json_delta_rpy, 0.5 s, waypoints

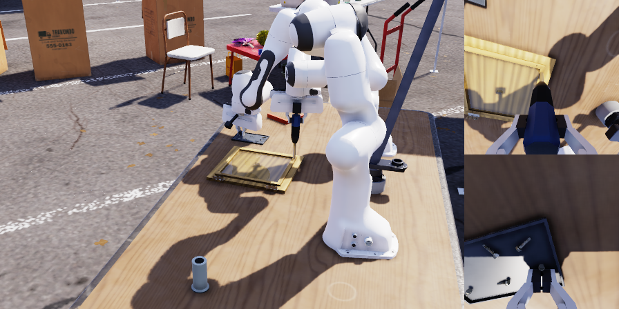R 583 -339 16, 1 0 -100, 93 -38 1, 2. L 306 -123 188, 0 0 -100, -98 -17 0, 32. Camera 34 1705 901, 25 -87 -43, -96 -28 0

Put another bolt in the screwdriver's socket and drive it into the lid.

{"right": {"position": {"x": 0.0, "y": 0.0, "z": -0.1}, "grip": 0.00}, "left": {"position": {"x": 0.0, "y": 0.7, "z": -4.8}, "rotation": {"roll": -0.4, "pitch": -0.2, "yaw": 0.0}, "grip": 0.00}}
